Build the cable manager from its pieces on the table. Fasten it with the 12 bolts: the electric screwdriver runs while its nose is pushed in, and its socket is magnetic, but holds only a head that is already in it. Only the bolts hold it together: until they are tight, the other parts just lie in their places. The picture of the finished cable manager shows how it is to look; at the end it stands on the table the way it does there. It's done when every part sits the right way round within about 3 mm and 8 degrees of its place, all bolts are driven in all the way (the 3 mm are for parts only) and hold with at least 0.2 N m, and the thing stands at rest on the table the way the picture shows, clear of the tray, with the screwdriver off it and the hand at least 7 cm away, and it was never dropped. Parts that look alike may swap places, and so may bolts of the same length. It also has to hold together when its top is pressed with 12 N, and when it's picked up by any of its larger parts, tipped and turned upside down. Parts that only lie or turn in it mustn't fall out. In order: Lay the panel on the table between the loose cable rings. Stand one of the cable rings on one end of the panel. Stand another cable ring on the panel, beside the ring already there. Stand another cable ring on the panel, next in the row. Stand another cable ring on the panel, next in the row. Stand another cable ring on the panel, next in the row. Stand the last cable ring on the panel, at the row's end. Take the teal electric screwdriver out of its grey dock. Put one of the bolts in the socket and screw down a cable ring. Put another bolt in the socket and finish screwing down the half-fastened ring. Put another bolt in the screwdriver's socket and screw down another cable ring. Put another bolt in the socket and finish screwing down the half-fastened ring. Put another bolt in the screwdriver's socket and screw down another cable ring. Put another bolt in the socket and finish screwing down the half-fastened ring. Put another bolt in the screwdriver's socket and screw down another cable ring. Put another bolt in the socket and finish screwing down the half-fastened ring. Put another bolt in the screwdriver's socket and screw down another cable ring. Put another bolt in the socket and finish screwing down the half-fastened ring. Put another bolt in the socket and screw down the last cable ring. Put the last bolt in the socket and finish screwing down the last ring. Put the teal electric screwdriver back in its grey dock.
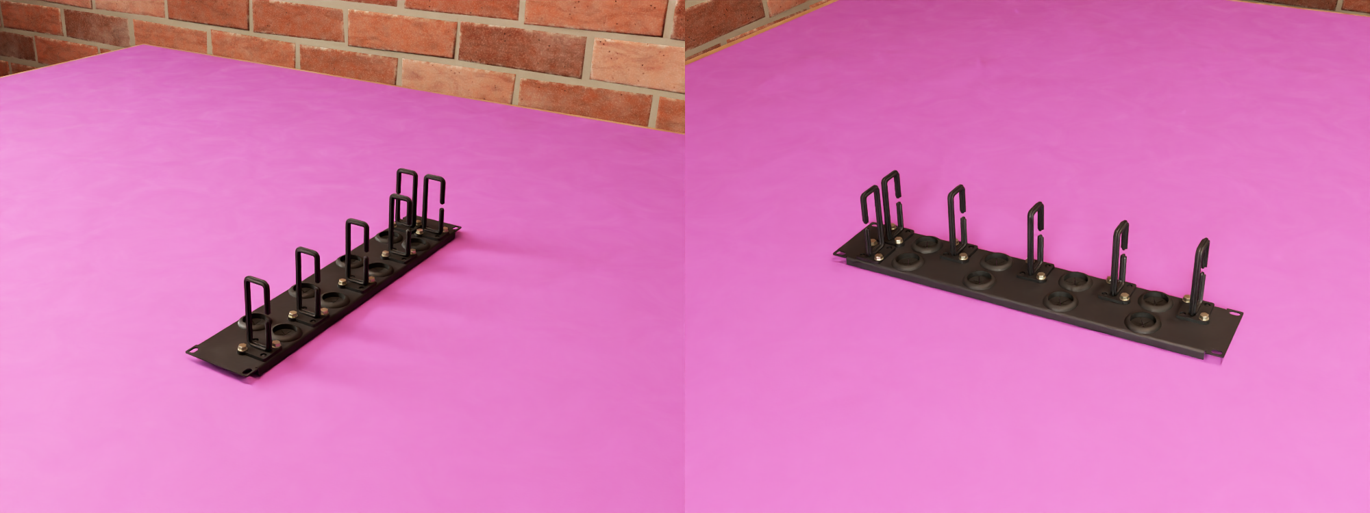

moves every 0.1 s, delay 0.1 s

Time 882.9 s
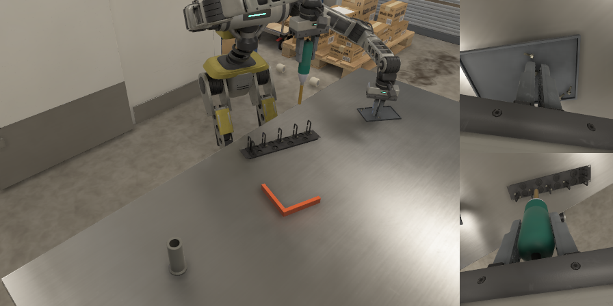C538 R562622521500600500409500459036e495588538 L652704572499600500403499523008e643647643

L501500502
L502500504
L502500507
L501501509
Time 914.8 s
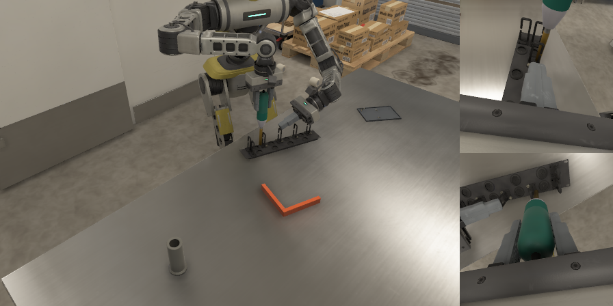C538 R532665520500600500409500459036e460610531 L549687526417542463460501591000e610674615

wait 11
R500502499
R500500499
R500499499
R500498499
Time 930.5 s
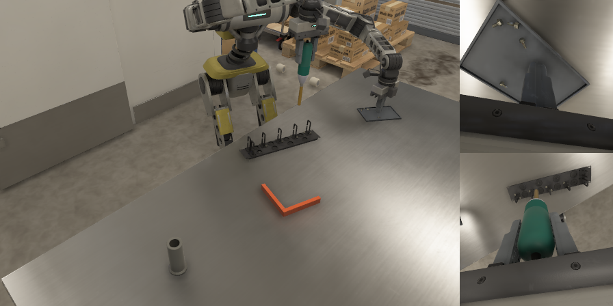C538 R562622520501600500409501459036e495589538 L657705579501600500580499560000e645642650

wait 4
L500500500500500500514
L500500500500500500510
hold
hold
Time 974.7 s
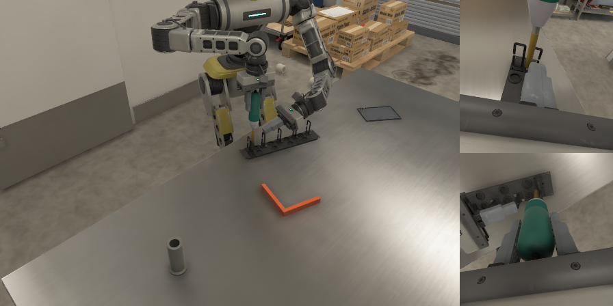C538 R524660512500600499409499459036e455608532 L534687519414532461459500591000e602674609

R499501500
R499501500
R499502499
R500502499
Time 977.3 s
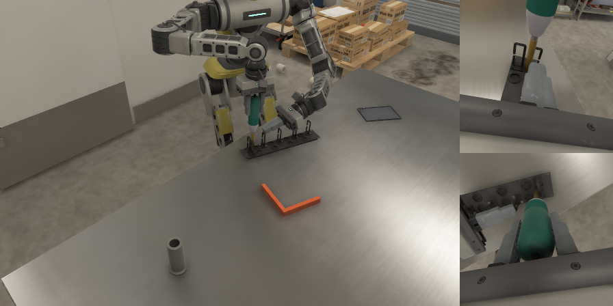C538 R524664512499600499409499459036e455610532 L534687519414532461459501591000e602674609

hold
hold
hold
hold
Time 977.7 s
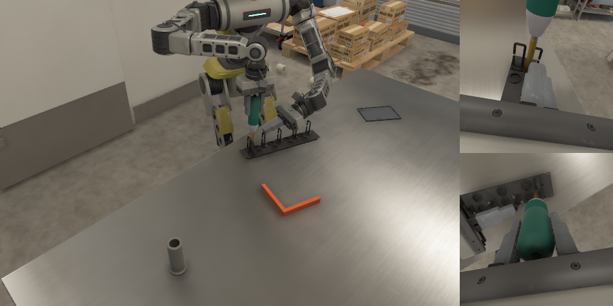C538 R524664512499600499409499459036e455610532 L534687519414532461459501591000e602674609

hold
hold
hold
hold
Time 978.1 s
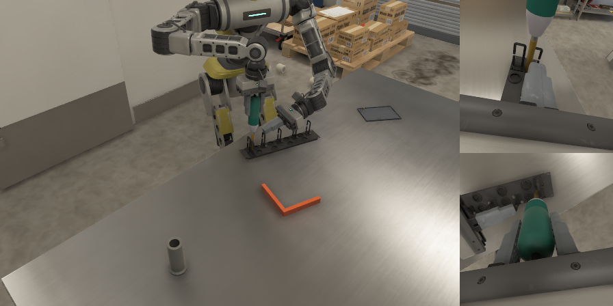C538 R524664512499600499409499459036e455610532 L534687519414532461459501591000e602674609

R500505500
hold
hold
hold
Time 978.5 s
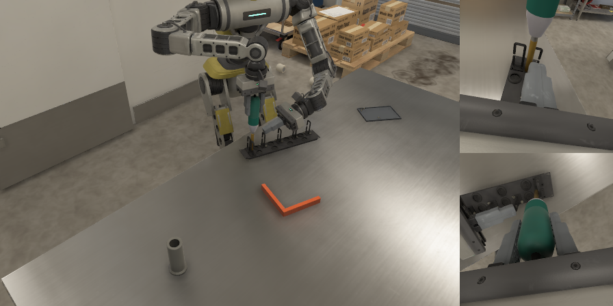C538 R524664512499600499409499459036e455610532 L534687519414532461459501591000e602674609

hold
hold
hold
hold
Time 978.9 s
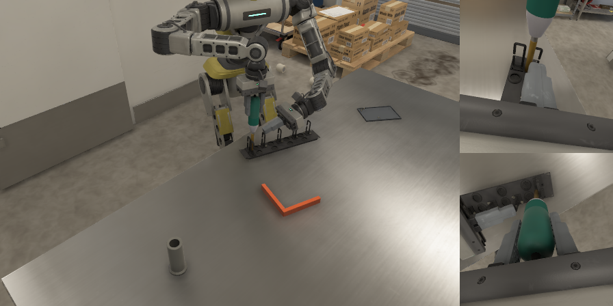C538 R524664512499600499409499459036e455610532 L534687519414532461459501591000e602674609

hold
hold
R499504499
hold
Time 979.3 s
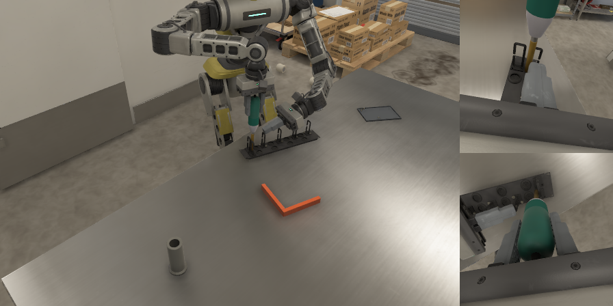C538 R524664512499600499409499459036e455610532 L534687519414532461459501591000e602674609

hold
hold
hold
hold
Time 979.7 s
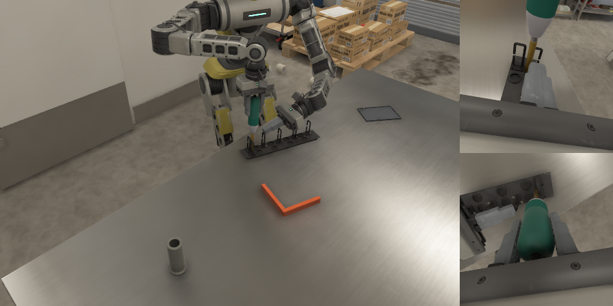C538 R524664512500600499409499459036e455610532 L534687519414532461459501591000e602674609

hold
hold
hold
R500504500
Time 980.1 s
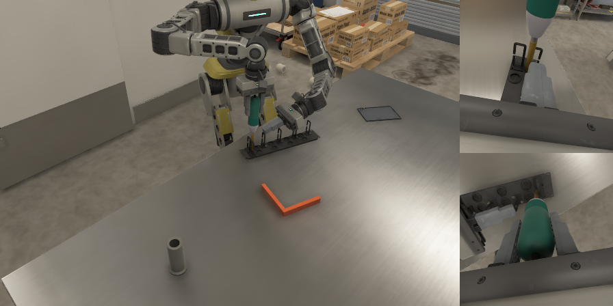C538 R524665512500600499409499459036e455610532 L534687519414532461459501591000e602674609

hold
hold
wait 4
R499504500
hold
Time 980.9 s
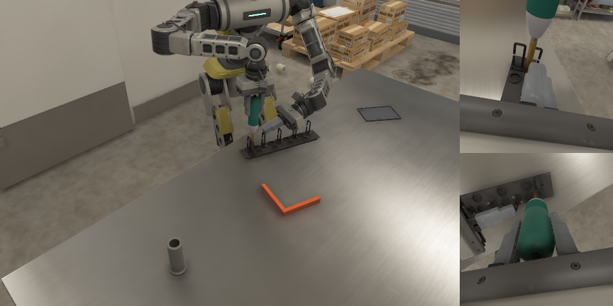C538 R524665512499600499409499459036e455610532 L534687519414532461459501591000e602674609

hold
hold
hold
R500503500
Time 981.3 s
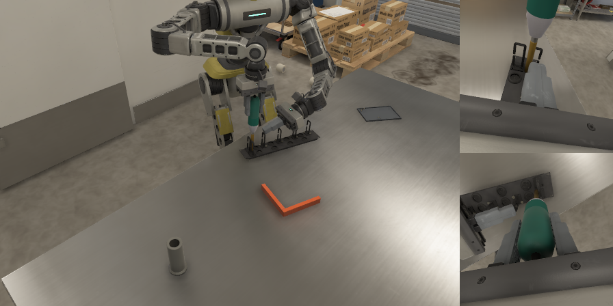C538 R524665512500600499409499459036e454610532 L534687519414532461459501591000e602674609

R500501500
R500499499
R500498499
R500498499
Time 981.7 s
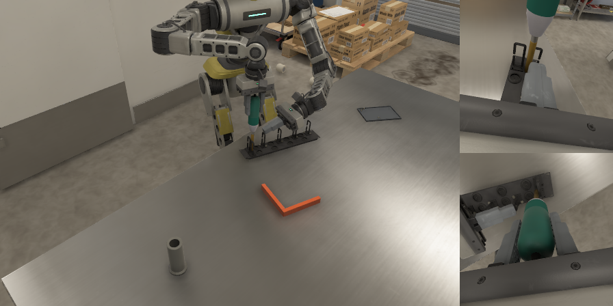C538 R524664512499600499409499459036e455610532 L534687519414532461459500591000e602674609

hold
hold
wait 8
R500497500
R500495500
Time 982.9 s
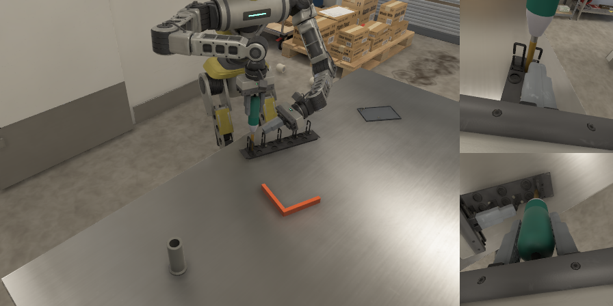C538 R524664512499600499409499459036e455610532 L534687519414532461459500591000e602674609

R500492500 L498508501
R500490500
R501485500
R501481500 L498506500
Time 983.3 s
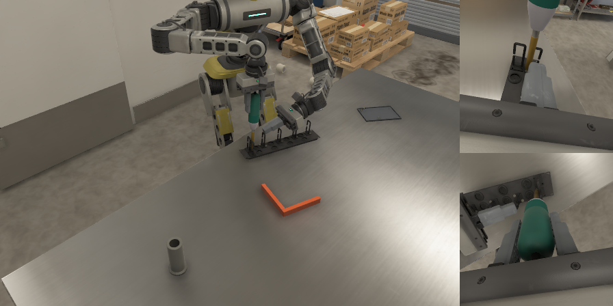C538 R524661512500600499409499459036e455609532 L534687519414532461459500591000e602674609

R501487500 L497501500
R501492500 L498494500503500498500
R502481500 L503486502506498499500
R507467502 L512481504512495501500
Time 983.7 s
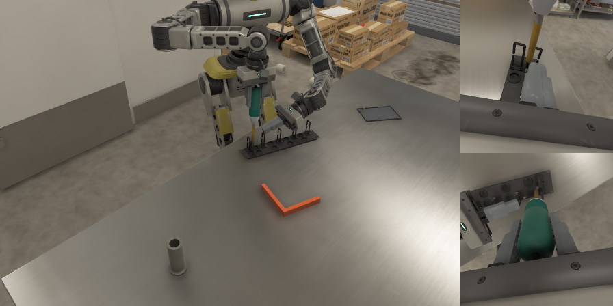C538 R525656512499600500409499459036e455606532 L533687519414534462459499591000e603673609

R519464504e520480500 L523484509522491503500e520492503
R530468505 L532489512531487503500
R538471508 L538493514535483503500
R541471510 L540495514536481504500
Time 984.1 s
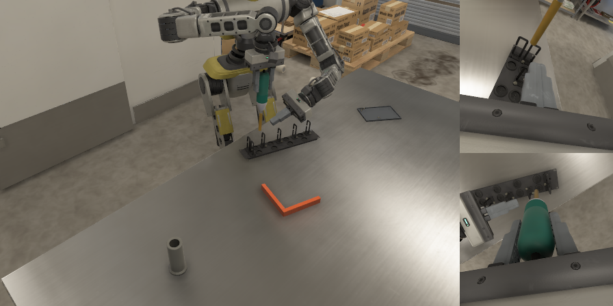C538 R532642514499600500409499459036e464599532 L542680523418544463448471580000e612669610

R541471510 L541499515535480504500
R540471509500500499500 L540501515534478503500
R538473508 L540502515534477502500
R536476508 L540502515533476502500
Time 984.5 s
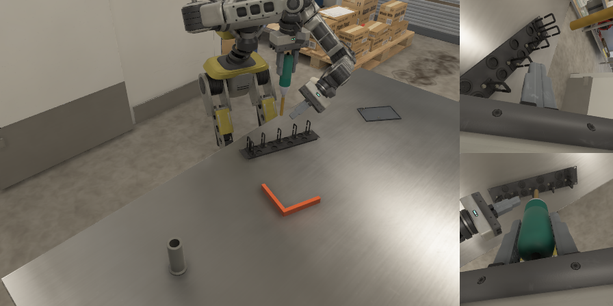C538 R550629518500600500409500459036e482592534 L560679529426559466432436536000e623663614

R527482506 L540502516531474502500
R517489504 L540502516530473501500e515489512
R507495501 L541504514529472500500
R502498500 L541506512528471500500
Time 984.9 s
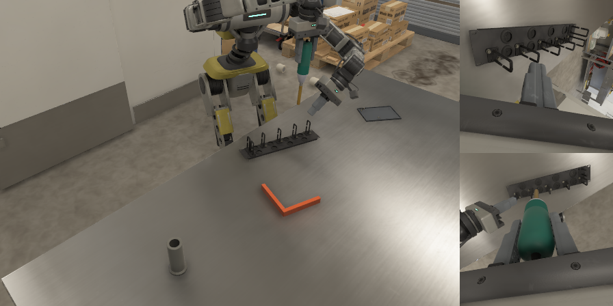C538 R562622521500600500409500459036e496588539 L578680536437572471432431475000e631657620

L542505512527469499500
L542505513526468499500
L541506515524468498500
L539507516522468497500
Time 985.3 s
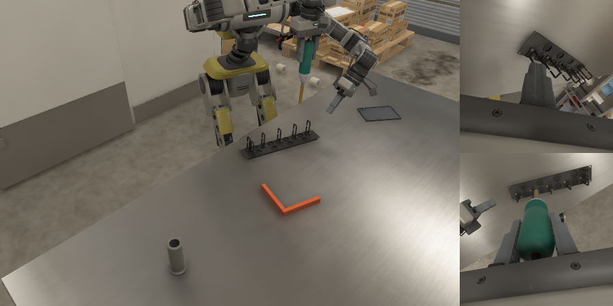C538 R563621521500600500409500459036e496588539 L596682541450583477456452424000e636652624

L538507516521466497500
L538507516520465496500
L538506515518465496500
L539506515516465495500
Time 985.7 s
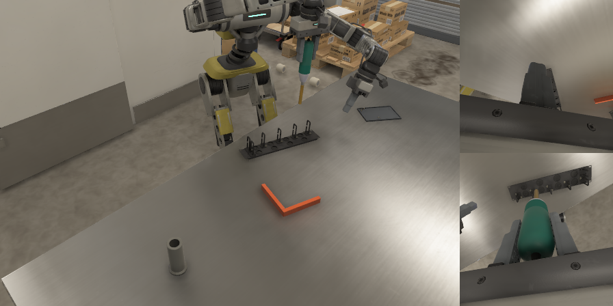C538 R563621521500600500409500459036e496588539 L614685548464592483501482402000e640648628

L540507514515464494500
L541508514514463493500
L541511516513462493500
L540514516511462492500
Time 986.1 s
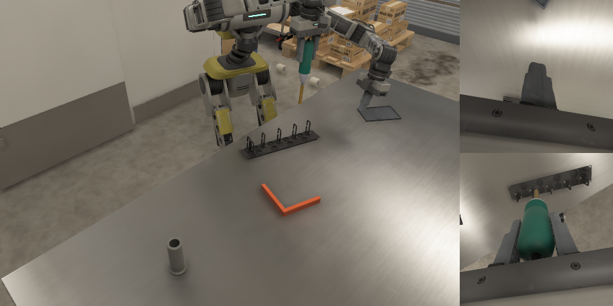C538 R563621521500600500409500459036e496588539 L631688555480597490553502415000e642645632

L539516516509463492500
L535514514507466492500
L525510511505473493500
L515506507503482495500
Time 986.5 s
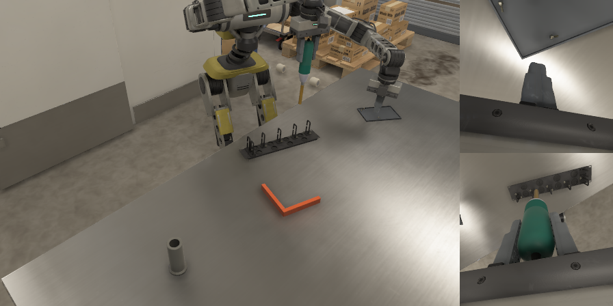C538 R563621521500600500409500459036e496588539 L648695561495600497590503456000e643644635

L507503504501492497500
L503501501500498499500
L500500500
hold
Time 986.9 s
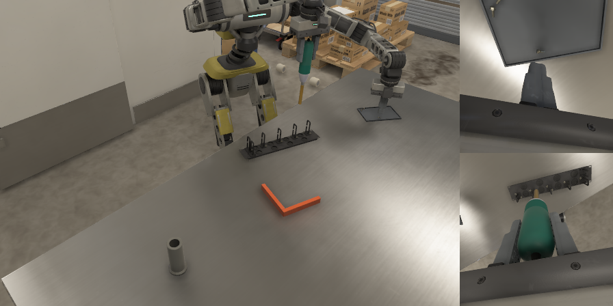C538 R563621521500600500409500459036e496588539 L653696563500600499596499472000e643644635

hold
hold
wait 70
L500502500
L500506499
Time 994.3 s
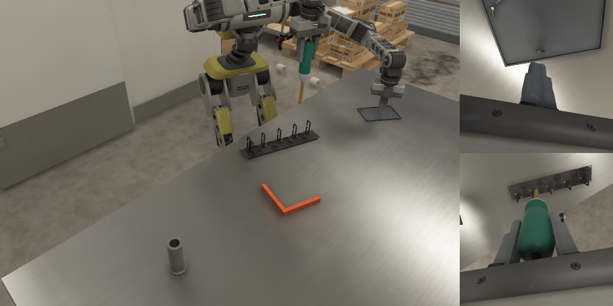C538 R563621521500600500409500459036e496588539 L652696563500600499596500472000e643644635

L499511499
L499514499
L500514499
L500510500
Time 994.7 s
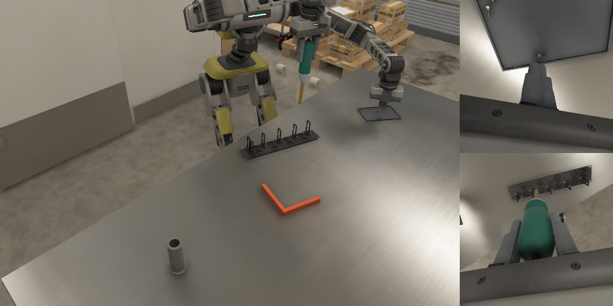C538 R563621521500600500409500459036e496588539 L652700563500600499596500472000e643646635

L500505500
L500502501
L501500503
L501500504
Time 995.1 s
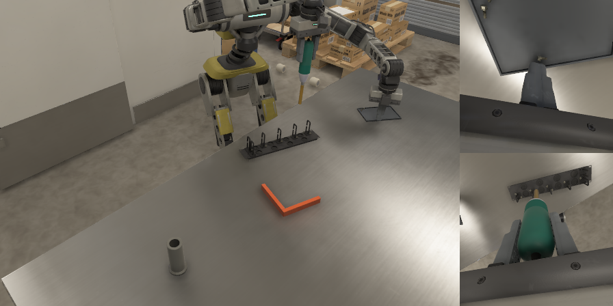C538 R563621521500600500409500459036e496588539 L652704563500600499596500472000e642647635

L501500505
L502500506
L502500506
L502500505
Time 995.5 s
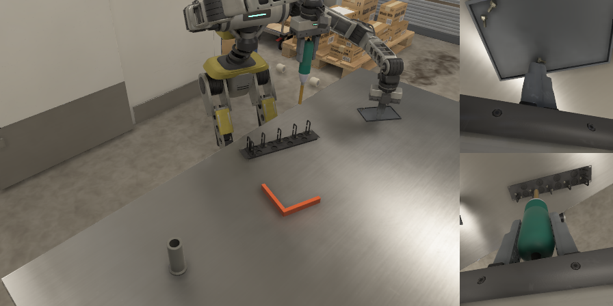C538 R563621521500600500409500459036e496588539 L653704565500600499596500472000e643646637

L501498504
L500497502
L499493501
L500487499
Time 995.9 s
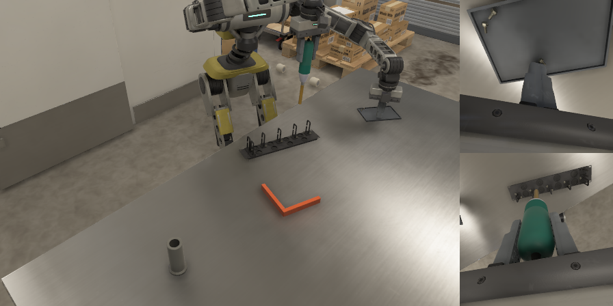C538 R563621521500600500409500459036e496588539 L653703567500600499596500472000e643646639

L500484498
L500486499
L500490500
hold
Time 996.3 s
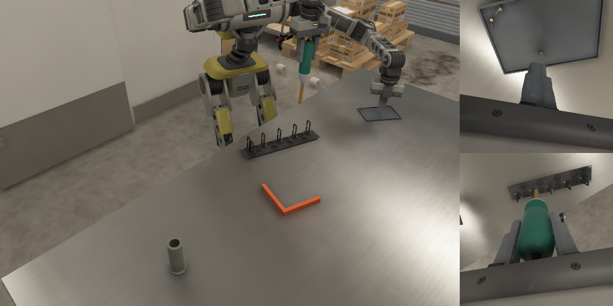C538 R563621521500600500409500459036e496588539 L653697566500600499596500472000e644644638

hold
hold
hold
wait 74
L500500500500505500500
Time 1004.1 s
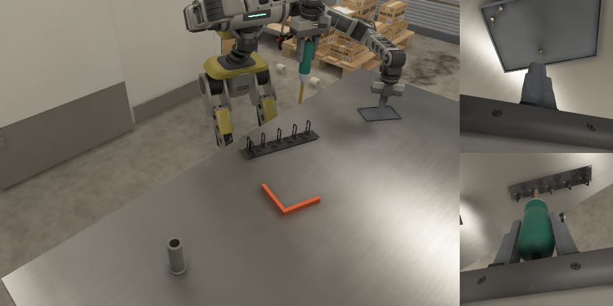C538 R563621521500600500409500459036e496588539 L653696566500600499596500472000e644644638

L500500500500512500500
L500500501500523500500
L500501501500535500500
L500501501500542500500
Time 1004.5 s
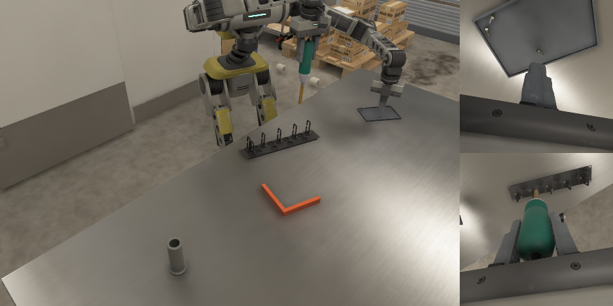C538 R563621521500600500409500459036e496588539 L653696566500600499585499448000e644643638

L501500501500544500514
L501499501500545500506
L501500501500545500493
L500500501500545500500
